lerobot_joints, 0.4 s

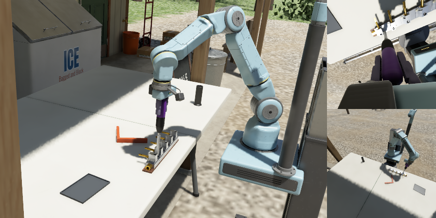R joints -22 27 33 98 -37 70 53, 408 354 231, 1 0 -100, -19 -98 0, 32. Torso joints 456. Base. Camera -20 1524 720, 31 -88 -36, -93 -36 9
{"j1.pos": -21.9, "j2.pos": 27.2, "j3.pos": 33.2, "j4.pos": 98.1, "j5.pos": -37.1, "j6.pos": 69.9, "j7.pos": 53.2, "grip.pos": 45, "t1.pos": 456.1, "forward.pos": 0.0, "left.pos": 0.0, "turn_left.pos": 0.0}

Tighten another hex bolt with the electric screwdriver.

{"j1.pos": -22.3, "j2.pos": 27.6, "j3.pos": 33.1, "j4.pos": 98.1, "j5.pos": -37.3, "j6.pos": 69.6, "j7.pos": 53.7, "grip.pos": 0, "t1.pos": 456.2, "forward.pos": 0.0, "left.pos": 0.0, "turn_left.pos": 0.0}
